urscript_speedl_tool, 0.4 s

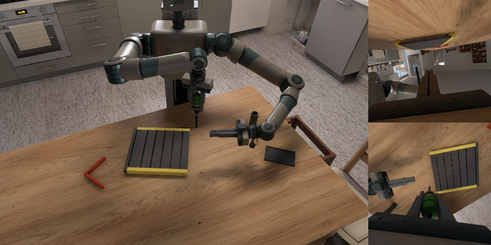R 44 842 936, 0 100 1, -93 -1 38, 37. L 117 962 878, -100 8 4, -4 0 -100, 2. Base. Camera 1114, -1 71 71, 100 2 0

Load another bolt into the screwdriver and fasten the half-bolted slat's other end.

speedl(in_tool([0.050, -0.150, -0.091, 0.00, 0.00, 0.00]), a=5) # right
rq_move(202) # right
speedl(in_tool([0.000, 0.000, 0.000, 0.00, 0.00, 0.00]), a=5) # left
rq_move(255) # left
set_base([0.000, 0.000, 0.000])
